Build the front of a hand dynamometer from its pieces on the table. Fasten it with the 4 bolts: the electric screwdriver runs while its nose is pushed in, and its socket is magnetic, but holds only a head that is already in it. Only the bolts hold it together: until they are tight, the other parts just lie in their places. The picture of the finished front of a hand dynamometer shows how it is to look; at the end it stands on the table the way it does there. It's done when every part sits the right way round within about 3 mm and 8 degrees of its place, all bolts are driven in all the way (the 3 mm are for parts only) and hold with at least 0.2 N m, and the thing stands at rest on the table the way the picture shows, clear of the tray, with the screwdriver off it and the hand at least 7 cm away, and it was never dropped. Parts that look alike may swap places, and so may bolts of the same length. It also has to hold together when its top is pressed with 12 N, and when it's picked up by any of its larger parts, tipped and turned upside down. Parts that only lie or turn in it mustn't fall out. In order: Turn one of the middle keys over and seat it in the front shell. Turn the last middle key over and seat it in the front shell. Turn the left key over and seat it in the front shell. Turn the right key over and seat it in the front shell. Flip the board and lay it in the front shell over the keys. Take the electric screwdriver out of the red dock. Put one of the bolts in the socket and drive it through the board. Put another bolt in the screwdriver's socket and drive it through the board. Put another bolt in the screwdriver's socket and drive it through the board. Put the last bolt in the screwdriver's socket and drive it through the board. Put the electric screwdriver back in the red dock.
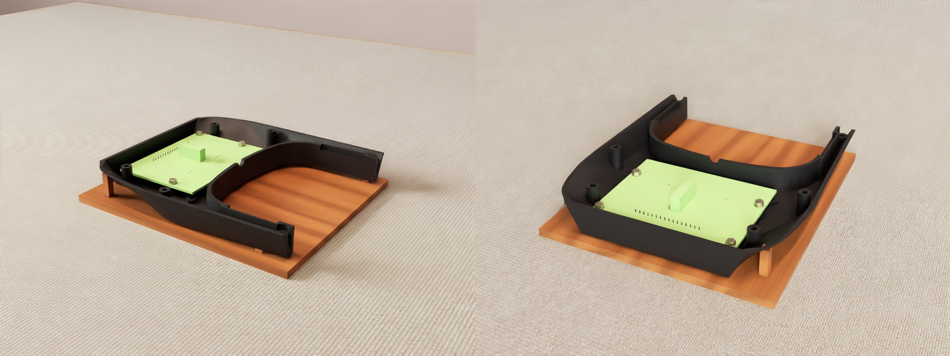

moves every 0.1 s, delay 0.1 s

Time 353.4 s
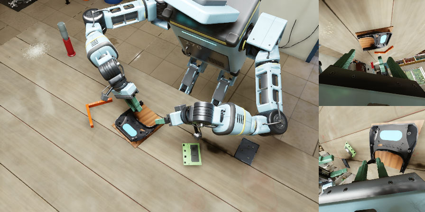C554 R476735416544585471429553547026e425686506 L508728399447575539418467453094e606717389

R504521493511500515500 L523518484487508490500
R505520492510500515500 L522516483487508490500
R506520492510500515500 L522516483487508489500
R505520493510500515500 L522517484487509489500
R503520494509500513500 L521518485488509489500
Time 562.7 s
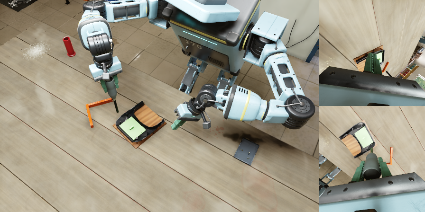C554 R451706421504600496411501455037e430670499 L512737396446583486424444467001e618690383

R505521484503500503500 L472506520502483495500
R503517491 L472506520502483496500
R502511495 L473506521501482496500
R501506499500500500500 L474507520500482496500
L474510519500482497500e450502517
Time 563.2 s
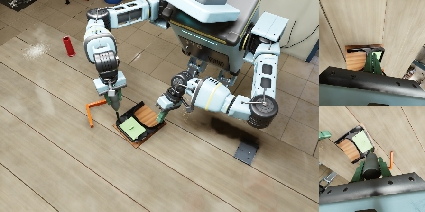C554 R453715414500600499411500455037e435673489 L497741408460588473435452441001e589692385

R500499500 L476513518500483498500
L477516517499483498500
L479521517499483498500
L481523516499484498500
L485523512498487499500
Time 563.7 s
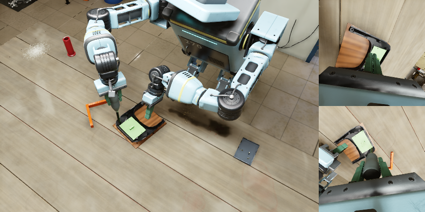C554 R453715414500600500411500455037e435673489 L485750417476589461455454423001e565696396

L488521509498491500500
L493519506499494500500
L496515503500497500500
L498510501500499500500
L500506501
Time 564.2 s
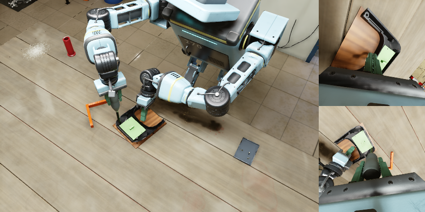C554 R453715414500600499411500455037e435673489 L480760421482588457465453419001e555703405

hold
hold
hold
hold
hold
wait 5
